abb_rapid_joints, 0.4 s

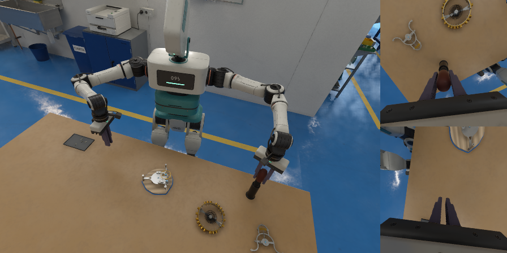R joints 73 57 -65 107 -96 103 -38, 440 -290 153, 0 0 -100, 100 -9 0, 12. L joints 107 59 -111 68 -79 86 -24, 522 479 162, 1 -1 -100, -52 -85 0, 35. Torso joints 328. Base. Camera 1089 166 954, -73 -5 -68, -13 99 7
T_ROB_R: MoveAbsJ [73.2,57.2,-65.1,107.4,-95.6,102.9,-37.5], vmax, fine, tool0;
T_ROB_R: g_MoveTo 11.8;
T_ROB_L: MoveAbsJ [106.6,59.3,-111.4,68.0,-79.1,86.0,-24.5], vmax, fine, tool0;
T_ROB_L: g_MoveTo 35.0;
Set_torso [327.6];
Set_base [0.0,0.0,0.0];

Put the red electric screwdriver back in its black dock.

T_ROB_L: MoveAbsJ [106.6,59.2,-111.5,68.0,-79.2,86.2,-24.4], vmax, fine, tool0;
T_ROB_L: g_MoveTo 66.0;
